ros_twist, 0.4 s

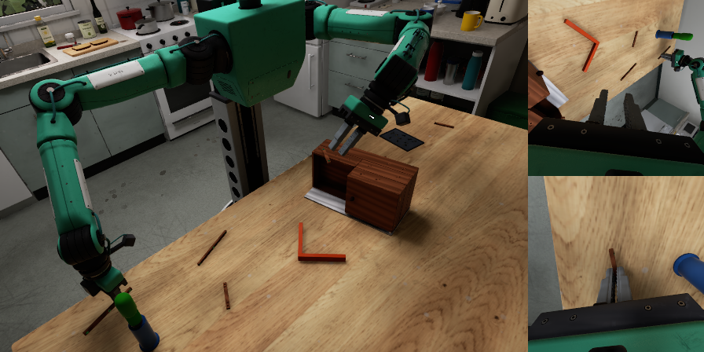R 344 -764 807, 2 1 -100, 96 28 2, 5. L 568 -175 1069, -27 -58 -77, -33 -70 64, 26. Base. Camera 1002 -740 1544, -63 47 -61, 65 75 -10

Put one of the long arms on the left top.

right_twist: {linear: {x: 0.064, y: 0.201, z: 0.100}, angular: {x: 0.21, y: -0.24, z: 0.28}}
right_gripper: {position: 0.000}
left_twist: {linear: {x: 0.000, y: 0.000, z: 0.000}, angular: {x: 0.00, y: 0.00, z: 0.00}}
left_gripper: {position: 0.026}
cmd_vel: {linear: {x: 0.000, y: 0.000}, angular: {z: 0.000}}
